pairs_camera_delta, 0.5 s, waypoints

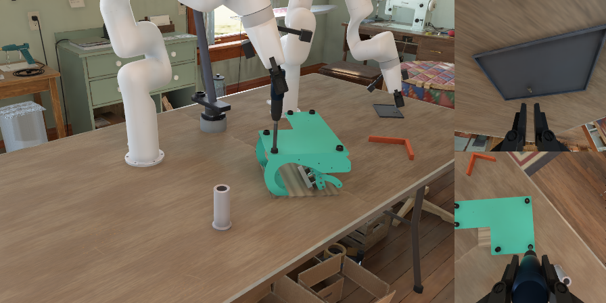R 125 -172 1032, 35 84 42, 2 44 -90, 34. L 702 -208 1726, 36 89 29, 32 -41 85, 11. Camera 616, 0 -90 -43

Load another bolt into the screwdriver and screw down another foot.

R: position x=+0 y=+5 z=+3 rotation rx=-0.2 ry=+0.0 rz=-0.2 grip=-14 | L: position x=+0 y=+0 z=+0
